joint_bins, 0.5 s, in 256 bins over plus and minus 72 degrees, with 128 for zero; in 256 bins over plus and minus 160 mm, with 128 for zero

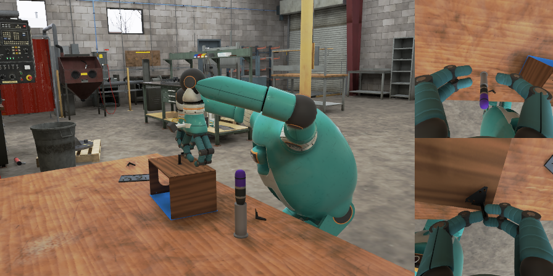R joints 122 63 -68 114 -73 101 -36, 437 -128 944, -2 -8 -100, 45 -89 6, 0, tips 0 -8 129, 12 9 131, -12 6 129. L joints 141 96 -92 89 -71 105 -46, 490 420 1031, 0 -1 -100, 34 -94 0, 37, tips 0 28 130, 12 -27 131, -12 -27 131. Torso joints 358. Base. Camera 658 1444 1319, -19 -96 -20, -98 20 -3

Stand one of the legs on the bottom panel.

127 127 127 126 128 129 125 0 128 128 128 128 128 128 128 128 128 128 128 128 128 128 128 128 76 128 128 128 128 128 128 128 128 128 128 128 128 128
